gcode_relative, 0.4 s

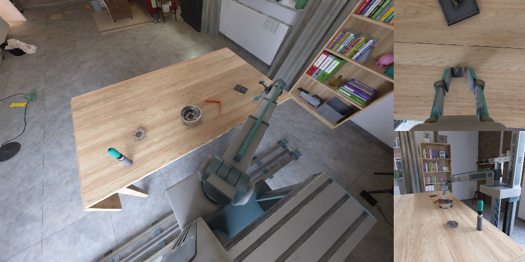R 472 -723 24, 41 4 -91, 10 -99 0, 36. Base. Camera 14 136 844, 45 -26 -85, -50 -87 0

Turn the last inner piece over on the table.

G91 G1 X0.0 Y0.1 Z-1.5 A0.8 B-5.7 C0.0 S36.2
